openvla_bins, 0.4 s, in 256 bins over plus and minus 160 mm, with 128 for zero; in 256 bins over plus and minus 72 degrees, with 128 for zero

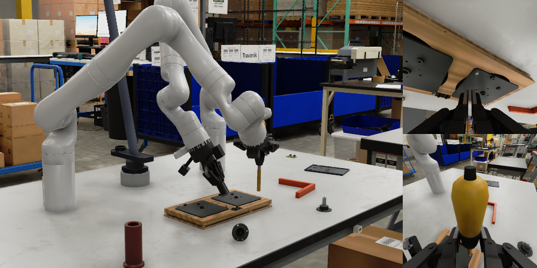R 172 47 1637, 22 34 92, 97 5 -25, 31. L 62 159 1647, 48 88 3, 27 -18 95, 5. Camera 1275, 1 -98 -18

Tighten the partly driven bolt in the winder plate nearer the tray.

129 137 129 128 128 128 0 128 133 129 128 128 128 23
